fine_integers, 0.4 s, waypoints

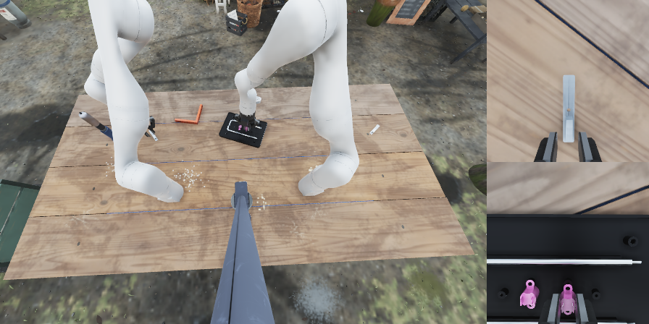R 393 -45 50, 1 0 -100, -36 -93 -1, 14. L 376 473 60, 0 0 -100, 59 -80 0, 21. Camera -104 -3 800, 36 -2 -93, -5 -100 0
39340,-4462,4999,-30841,5710,-117,1449,37586,47309,5961,29816,9821,8,2063

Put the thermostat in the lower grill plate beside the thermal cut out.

39397,-4446,4547,-30837,5709,-124,0,37585,47312,5965,29816,9822,8,2064
